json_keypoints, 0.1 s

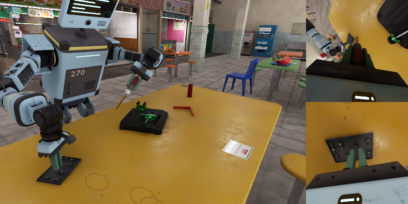R 582 -447 41, -1 0 -100, 55 -84 0, 11. L 545 -4 259, -11 -69 -72, 64 50 -58, 30. Base. Camera 1229 -688 529, -58 74 -35, 78 63 3
{"right": {"points": [582.7, -446.5, 161.1, 573.5, -434.2, 41.1, 590.4, -459.9, 41.1]}, "left": {"points": [557.5, 79.2, 345.2, 560.5, 8.8, 244.9, 528.6, -16.1, 273.7]}, "base": [0.0, 0.0, 0.000]}

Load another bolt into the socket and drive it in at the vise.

{"right": {"points": [582.8, -446.7, 162.3, 573.8, -434.3, 42.3, 590.7, -459.9, 42.4]}, "left": {"points": [556.2, 75.4, 340.3, 549.9, -3.6, 249.7, 536.5, -13.8, 261.9]}, "base": [0.0, 0.1, 0.000]}
